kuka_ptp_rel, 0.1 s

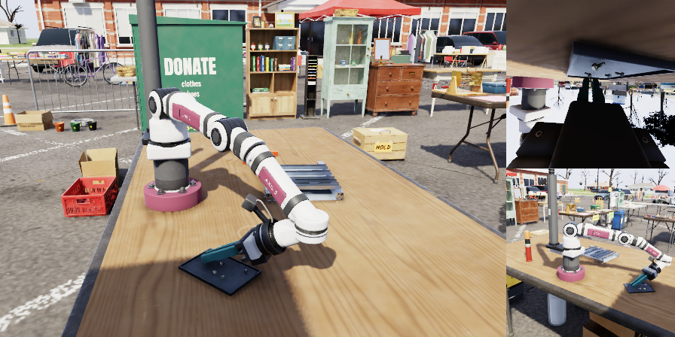R joints 62 90 31 -91 151 -88, 82 -371 22, -74 48 -47, -55 -83 3, 6. Camera 49 -1078 455, 17 93 -32, 98 -18 0

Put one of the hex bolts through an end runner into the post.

PTP_REL {A1 0.01, A2 0.46, A3 -0.77, A4 -0.58, A5 0.61, A6 -0.68}
GRIP(0.0)
